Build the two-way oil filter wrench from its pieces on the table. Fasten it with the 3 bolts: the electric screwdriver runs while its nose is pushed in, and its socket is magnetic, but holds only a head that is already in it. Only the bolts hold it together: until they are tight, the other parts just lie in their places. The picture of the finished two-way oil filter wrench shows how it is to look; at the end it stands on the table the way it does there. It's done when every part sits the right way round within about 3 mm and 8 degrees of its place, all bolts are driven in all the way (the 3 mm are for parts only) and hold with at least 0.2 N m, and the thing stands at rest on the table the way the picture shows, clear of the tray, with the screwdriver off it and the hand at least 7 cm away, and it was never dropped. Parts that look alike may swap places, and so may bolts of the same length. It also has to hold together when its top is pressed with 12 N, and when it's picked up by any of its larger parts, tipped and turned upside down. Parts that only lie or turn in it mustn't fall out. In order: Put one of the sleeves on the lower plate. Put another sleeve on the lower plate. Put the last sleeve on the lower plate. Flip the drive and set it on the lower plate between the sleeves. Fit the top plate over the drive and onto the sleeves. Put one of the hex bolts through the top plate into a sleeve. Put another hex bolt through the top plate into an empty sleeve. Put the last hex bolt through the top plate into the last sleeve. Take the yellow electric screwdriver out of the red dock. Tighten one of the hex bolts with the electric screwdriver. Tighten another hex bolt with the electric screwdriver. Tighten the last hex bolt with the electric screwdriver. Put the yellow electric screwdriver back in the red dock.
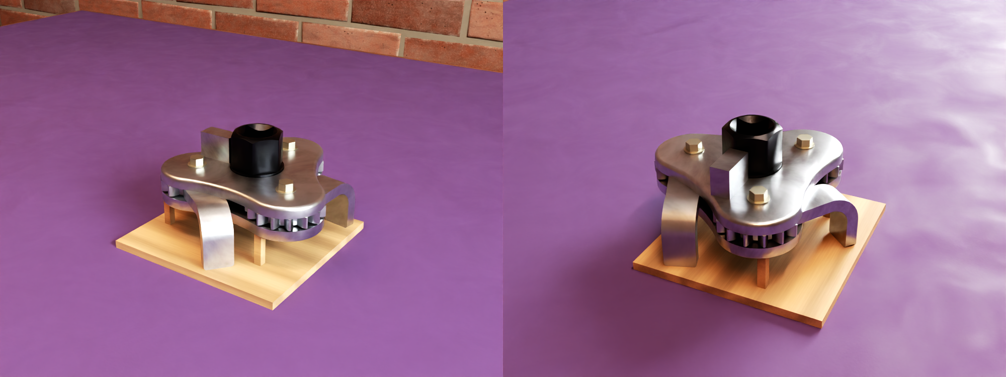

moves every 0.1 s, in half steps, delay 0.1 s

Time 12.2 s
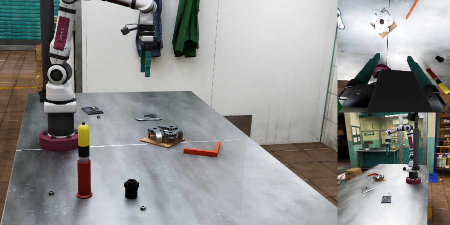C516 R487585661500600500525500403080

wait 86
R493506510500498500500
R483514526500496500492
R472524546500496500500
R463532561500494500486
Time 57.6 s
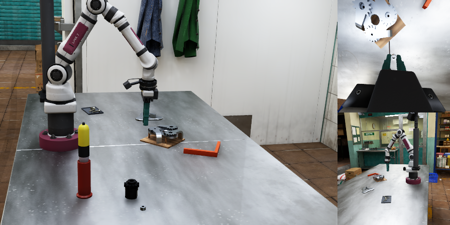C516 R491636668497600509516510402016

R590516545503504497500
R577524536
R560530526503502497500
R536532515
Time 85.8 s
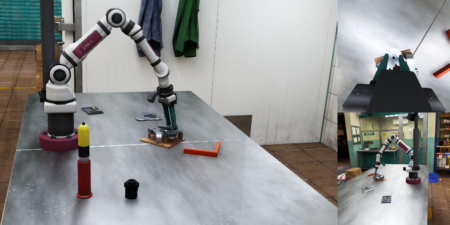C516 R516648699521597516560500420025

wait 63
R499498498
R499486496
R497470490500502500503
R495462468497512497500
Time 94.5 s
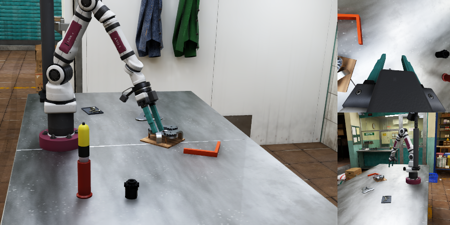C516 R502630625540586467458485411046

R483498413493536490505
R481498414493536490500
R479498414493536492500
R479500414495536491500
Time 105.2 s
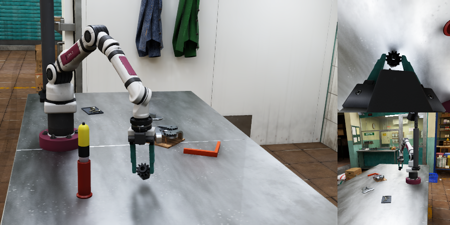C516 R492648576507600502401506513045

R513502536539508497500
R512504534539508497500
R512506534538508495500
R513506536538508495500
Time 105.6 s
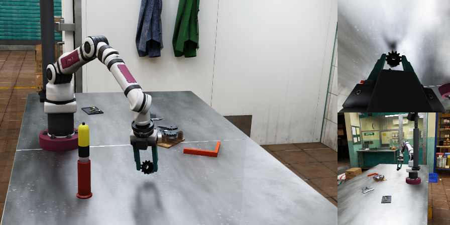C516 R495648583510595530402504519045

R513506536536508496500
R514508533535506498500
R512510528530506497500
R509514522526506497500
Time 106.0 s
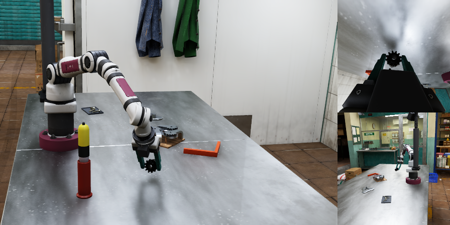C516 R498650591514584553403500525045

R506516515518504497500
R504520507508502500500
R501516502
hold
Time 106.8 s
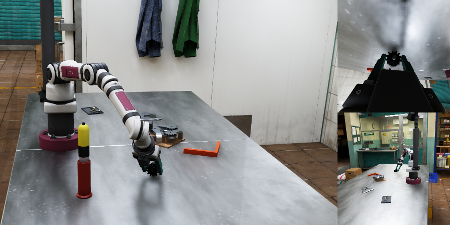C516 R499654593517577561404499527045

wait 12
R500500500
R499502498
R499506498
R499506498
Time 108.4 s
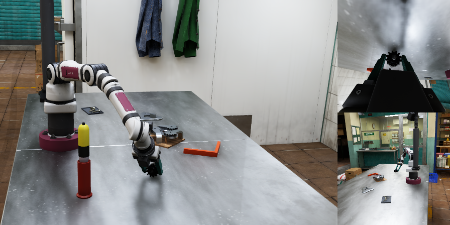C516 R499655593517577561404499527045

R499504498
hold
R500502500500500500527
R501502502
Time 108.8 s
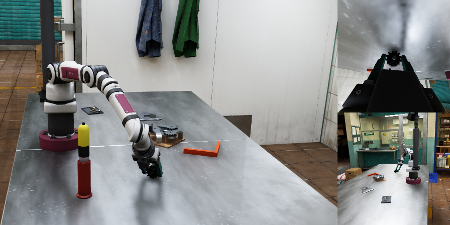C516 R499656593517577561404499527045

hold
hold
hold
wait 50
R500494500
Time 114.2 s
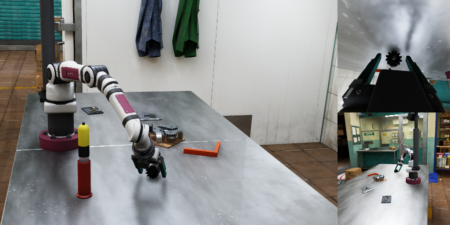C516 R499656593517577561404499527072

R500480500
R500466500496500501503
R499464502487498506500
R499470502478498509494
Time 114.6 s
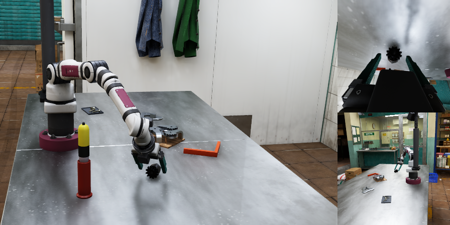C516 R499651593516579559404499527075

R501480502470496511500
R501488504467496514490
R501492504465496514500
R501494504465496514500
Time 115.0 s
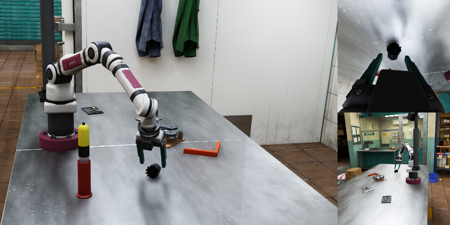C516 R499648594508591540403497526065

R499494502467498514500
R499494502467498514496
R501494504465496514500
R501494504465496514500
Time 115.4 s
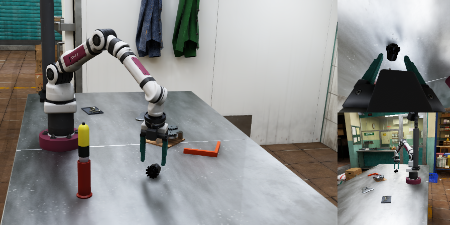C516 R499647595497599516403493525061

R501494502465496514500
R502496501467496514496
R502496501467498514500
R501496504464498513500
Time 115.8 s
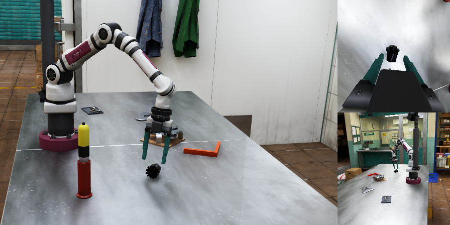C516 R499646595487599490404490525057

R501496504464496513500
R501494504465496514496
R501494502465498514500
R501496502465498514500
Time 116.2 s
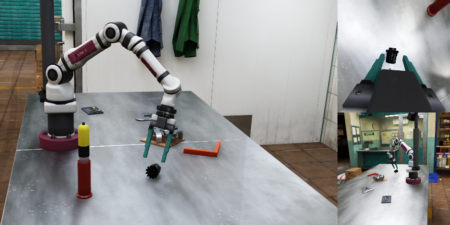C516 R500645596478591464404487525053

R501498504467498514500
R503498503466496512497
R503500503466496512500
R501502504468498511500
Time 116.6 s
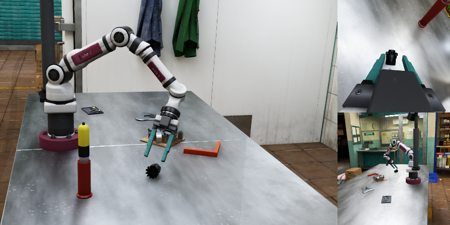C516 R500644596471576442405484527050

R502506506474498510500
R502512506481498507500
R499518502491498505500
R499520502
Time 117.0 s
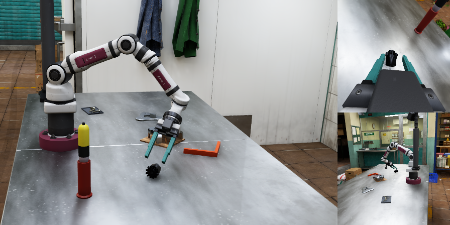C516 R500646597467564430406483529050

R498512501500500500500
R500504500
hold
hold
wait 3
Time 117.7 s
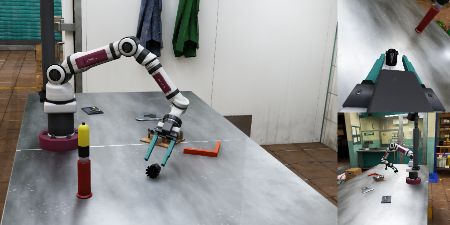C516 R500648597467563430406483529050

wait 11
R500504500
R500514500
R500522500501500502500
R500524500
R500522500
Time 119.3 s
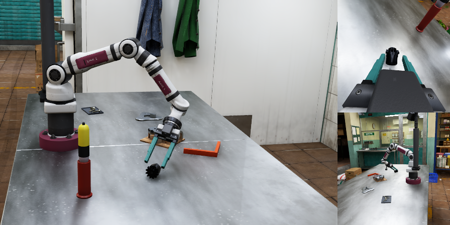C516 R500651597467563430406482529050

R500518500
R500518500
R500514500
R500508500
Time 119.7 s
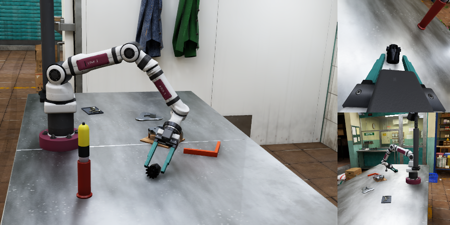C516 R500655597466563430406482529050

R500504500
hold
R500500500500500500472
hold
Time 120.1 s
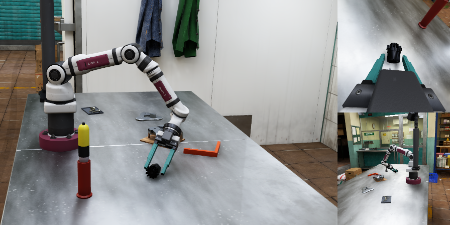C516 R500656597467563430406482529050

hold
hold
R500500500
hold
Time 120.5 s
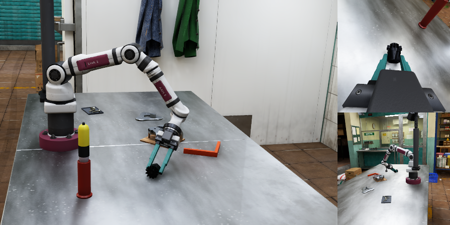C516 R500656597467563430406482529035

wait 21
R500492500
R502476499
R503460510506500498500
R506448534515500496500
R507446554525500493500
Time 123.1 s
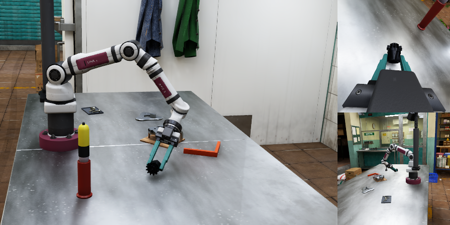C516 R500652598467565431406482528035

R506456565531502491500
R505468567533502491500
R504474572535502490500
R505478574536502489500
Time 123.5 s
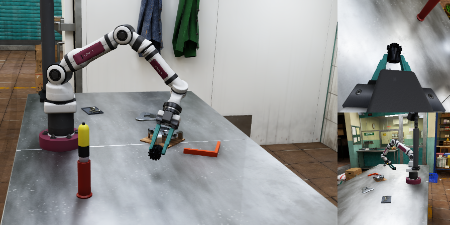C516 R502643611472580447405483525035

R507480575536502489500
R509480572535502490500
R509482572535500490500
R509484572536500489500
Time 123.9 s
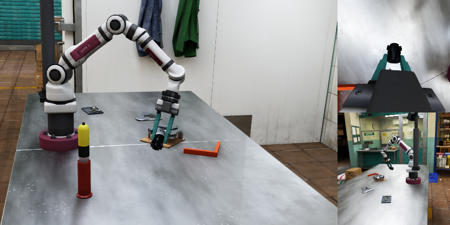C516 R503639627479593469404485522035

R509486572536502489500
R509486572536502489500
R507488575536502487500
R505488576536502487500
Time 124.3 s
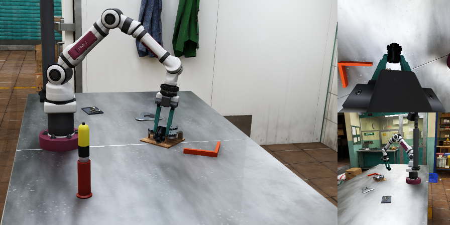C516 R505636642486599495403487519035

R507488573536500489500
R508486571536500489500
R507488573536502489500
R507490573536502489500
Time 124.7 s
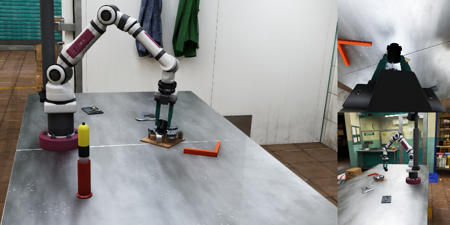C516 R506633658495598521402491516035

R509490572536500489500
R509492572536500487500
R509494572536502487500
R508498571536502489500
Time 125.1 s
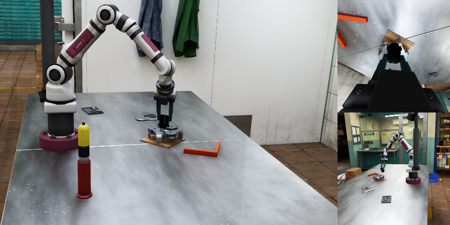C516 R508632674503589545401495515035

R506506571536502489500
R505516561531502491500
R503528539521500494500
R501530518512500497500
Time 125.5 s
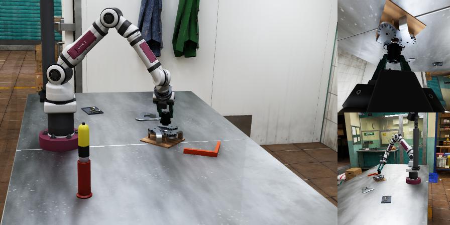C516 R509633688510575565401499516035

R499522504
R499514498
R499510498
R500506500
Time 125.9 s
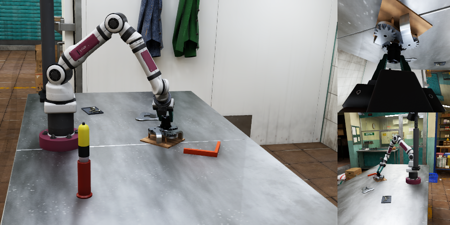C516 R509639690511571569401500516035

hold
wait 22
R500500500
hold
R500502500
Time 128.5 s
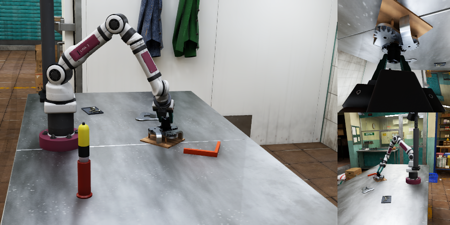C516 R509640690511572569401500516035

R500500500500498500500
hold
R501498502
R501498502500502500500
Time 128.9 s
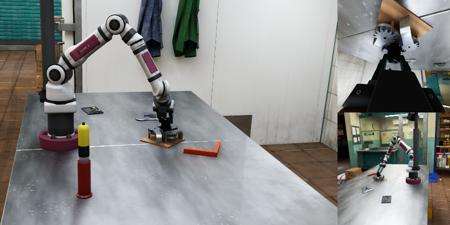C516 R509640690510572569401500515035

hold
R498496499502502499500
hold
R499498496500498500500
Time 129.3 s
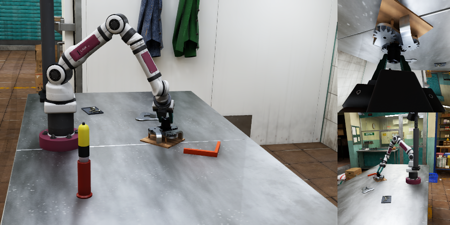C516 R509640691511571569401500516035

hold
hold
R502498499
R502498501
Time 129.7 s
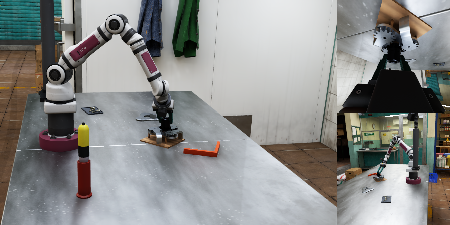C516 R509640690511572569401500515035

R502498501500502500500
hold
R498500501
R498500501
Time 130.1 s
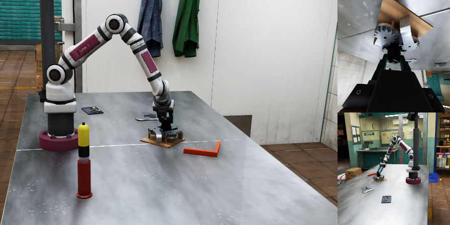C516 R509640690511572569401500516035

R500498500
hold
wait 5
R500500500
R500502500
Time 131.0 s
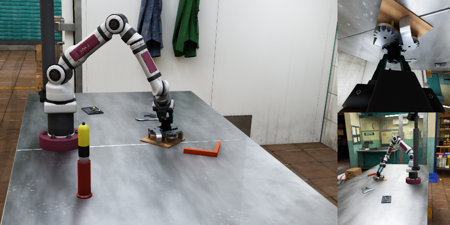C516 R509640690511572569401500516035

R499504498
R499504498
R500502500
R500502500
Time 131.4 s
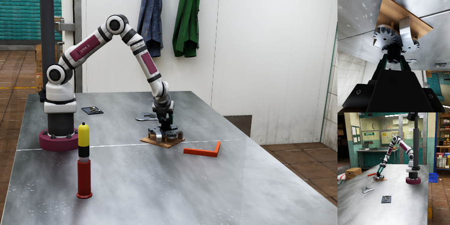C516 R509641690511572569401500516035

R500504500
R500504500
R500506500
hold
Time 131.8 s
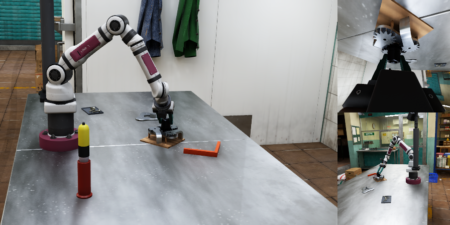C516 R509641690511571569401500516035

R500504500
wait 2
R498504501
hold
R499504502
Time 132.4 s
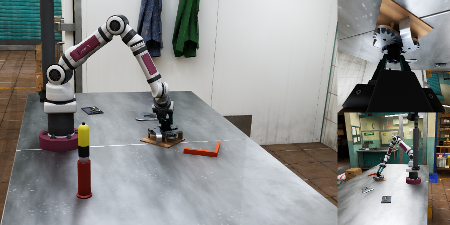C516 R509641690512571569401500516035

R501504504
R502504501
R502504501500498500500
R500500500
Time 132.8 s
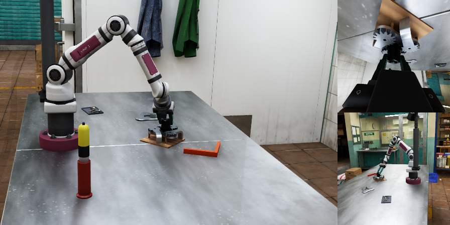C516 R509642691511572569401499516035

R500500500
R500502500500500500500
R500504500
R500504500
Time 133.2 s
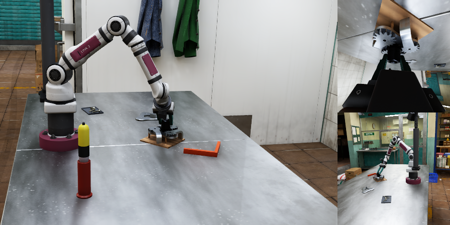C516 R509642691510572569401500515035

R500502500
R500502500
R500504500
R500504500
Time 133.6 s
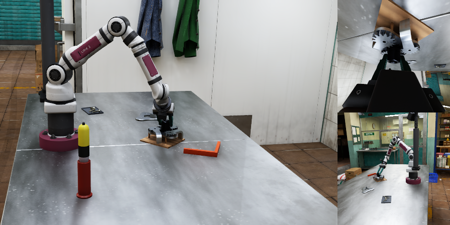C516 R509643691510572569401500515035

R500506500
hold
R500508500500500500500
R500506500501500502500
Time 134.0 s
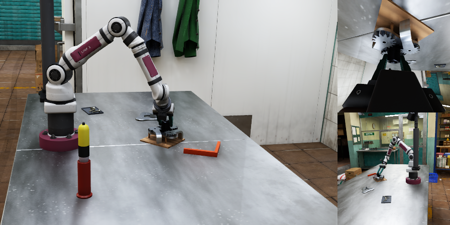C516 R509643691510571570401500515035

R498506501
R498504501500500500500
R498504501502498499500
R500498500500500500500
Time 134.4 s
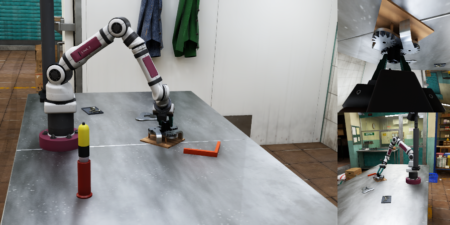C516 R509643691510570570401499515035

hold
hold
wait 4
R500500500500500500515
hold
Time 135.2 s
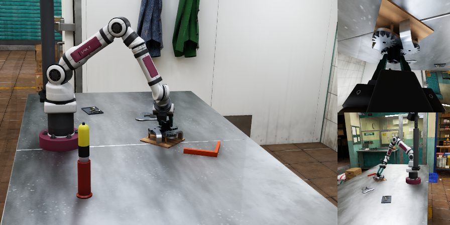C516 R509643691510571570401499515035

hold
hold
hold
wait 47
R500490500
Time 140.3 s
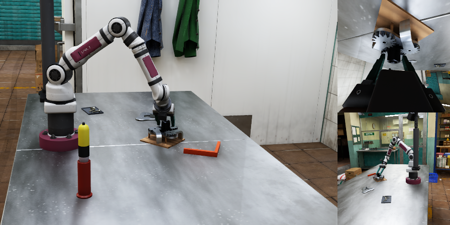C516 R509643691510571570401499515050

R499472498
R498456507498496499503
R497446524493492498500
R493452546486484496495
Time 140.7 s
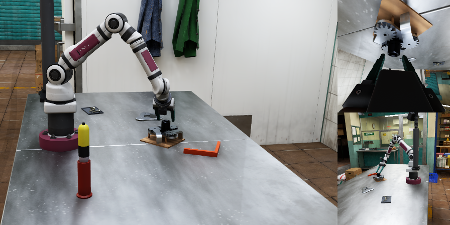C516 R509636692510572569401500514050

R485470563482476495500
R481486572479472493490
R481494576479472492500
R481498576479472492500
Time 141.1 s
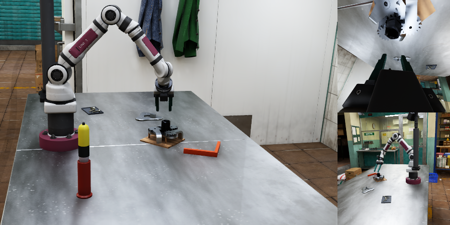C516 R506631705502581559400505496042

R481502576479472492500
R482506576479472492495
R482510576479472492500
R482512574477472492500
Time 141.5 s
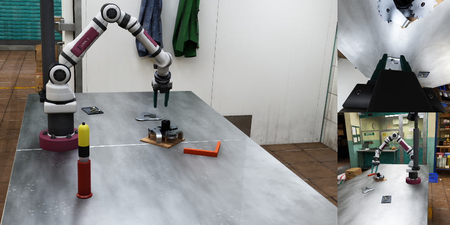C516 R502632722496590544404509474037

R481514572477474492500
R480516575479474492495
R481518576479472492500
R482520576479472492500
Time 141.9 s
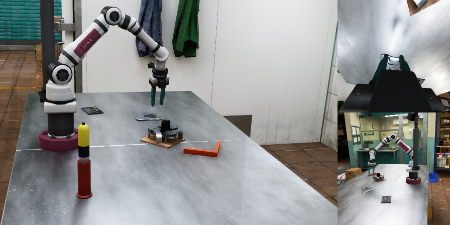C516 R498635737495596526412508454032

R484524575479472492500
R486530573479474492496
R487536568481474491500
R488542560483478492500
